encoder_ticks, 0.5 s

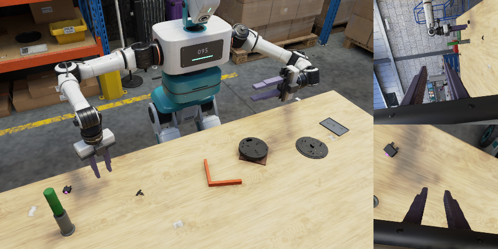R joints 94 87 -93 95 -89 90 -7, 385 -528 88, 0 1 -100, -26 97 1, 36. L joints 58 51 -48 99 -32 54 -157, 471 52 331, 0 -100 -1, 0 1 -100, 39. Torso joints 279. Base. Camera 1163 -539 927, -69 32 -65, 42 91 0
3112,3040,988,3129,1030,3074,1964,36,2710,2627,1500,3175,1686,2665,257,39,279,0,0,2048

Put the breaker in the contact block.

3063,3109,988,2983,1031,3027,2076,36,2710,2627,1499,3175,1686,2665,257,39,279,0,0,2048
